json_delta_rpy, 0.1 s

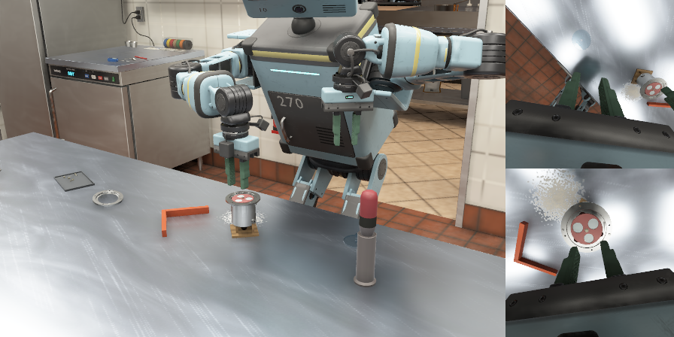R 523 68 145, 0 1 -100, 4 100 1, 33. L 400 300 261, 0 -1 -100, 64 -77 1, 30. Base. Camera 1466 872 630, -73 -59 -34, -62 79 -3

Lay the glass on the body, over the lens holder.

{"right": {"grip": 0.28}}
